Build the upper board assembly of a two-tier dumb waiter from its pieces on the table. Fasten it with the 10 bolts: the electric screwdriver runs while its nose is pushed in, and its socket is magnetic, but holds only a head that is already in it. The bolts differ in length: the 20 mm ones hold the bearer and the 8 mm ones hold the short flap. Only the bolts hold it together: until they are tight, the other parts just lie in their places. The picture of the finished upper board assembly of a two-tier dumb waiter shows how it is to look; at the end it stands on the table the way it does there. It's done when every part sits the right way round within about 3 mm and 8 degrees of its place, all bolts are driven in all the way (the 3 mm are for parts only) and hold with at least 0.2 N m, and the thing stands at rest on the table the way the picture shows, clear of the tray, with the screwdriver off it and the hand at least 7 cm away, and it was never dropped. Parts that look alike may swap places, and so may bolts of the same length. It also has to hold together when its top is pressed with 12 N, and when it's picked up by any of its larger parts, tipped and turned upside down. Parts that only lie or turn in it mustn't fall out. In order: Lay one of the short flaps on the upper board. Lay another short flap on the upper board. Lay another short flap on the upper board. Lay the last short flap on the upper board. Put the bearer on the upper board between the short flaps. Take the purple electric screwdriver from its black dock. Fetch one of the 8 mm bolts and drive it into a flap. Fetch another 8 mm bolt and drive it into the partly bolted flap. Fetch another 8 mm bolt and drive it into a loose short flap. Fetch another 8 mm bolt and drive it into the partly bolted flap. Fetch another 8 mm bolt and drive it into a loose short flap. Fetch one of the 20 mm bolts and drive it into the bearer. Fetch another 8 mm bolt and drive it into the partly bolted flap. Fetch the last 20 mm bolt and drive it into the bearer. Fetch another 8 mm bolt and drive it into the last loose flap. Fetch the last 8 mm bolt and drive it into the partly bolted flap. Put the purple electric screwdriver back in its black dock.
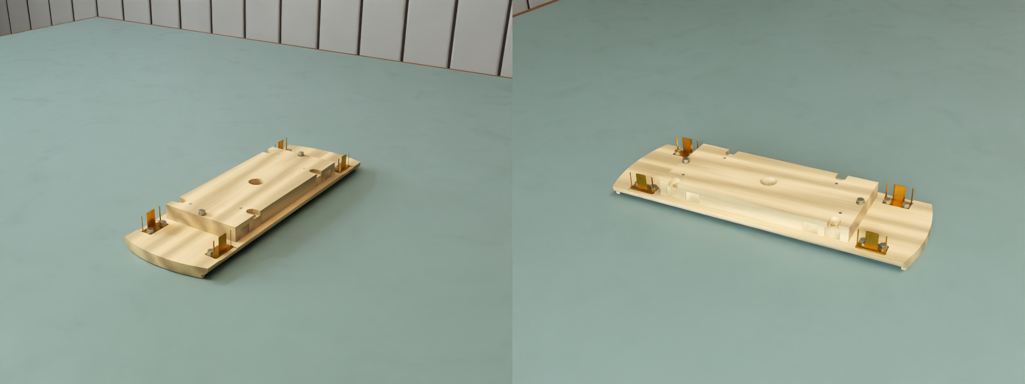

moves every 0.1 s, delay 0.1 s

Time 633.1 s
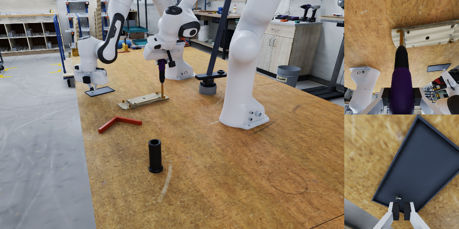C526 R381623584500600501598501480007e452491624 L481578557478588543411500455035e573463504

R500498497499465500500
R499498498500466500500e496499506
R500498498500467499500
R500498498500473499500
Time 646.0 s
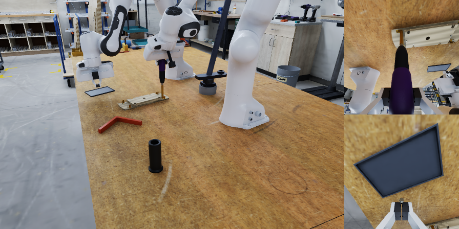C526 R394615578512599492598490517002e455484632 L481579558478588543411500455035e572463504

R536492489498531487500
R534495489499530486500
R534496488500530485500 L500501500
R534495488501531484500e511494499
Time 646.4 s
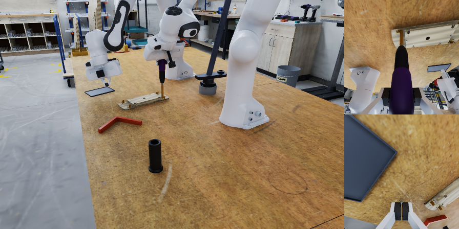C526 R409613573525595481591471471002e459480633 L481579558478588543411500455035e572463504

R536495488503530483500 L500503500
R536495489504530482500 L500504500
R535497489504528482500 L500504500
R531498488505526482500 L500504500
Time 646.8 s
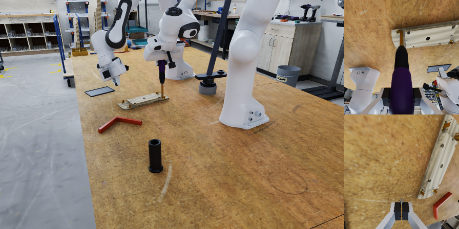C526 R424611568537588471559453434002e464478633 L481579557478588543411500455035e571463505

R532501490506526481500
R535501491507527480500 L500503500
R538502491509527479500
R538502490509525478500 L500503500
